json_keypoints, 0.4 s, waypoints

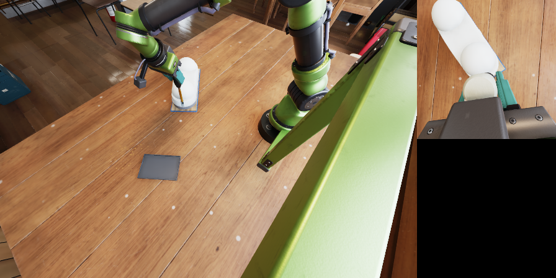R 395 190 183, 12 -45 -88, -97 -25 0, 34. Camera 21 451 527, 30 -36 -88, -77 -64 0
{"arm": {"points": [381.1, 244.1, 289.4, 421.7, 196.7, 183.3, 369.1, 183.0, 183.2]}}

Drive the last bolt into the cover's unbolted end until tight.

{"arm": {"points": [381.1, 244.2, 287.2, 416.9, 195.4, 181.2, 374.0, 184.3, 181.1]}}
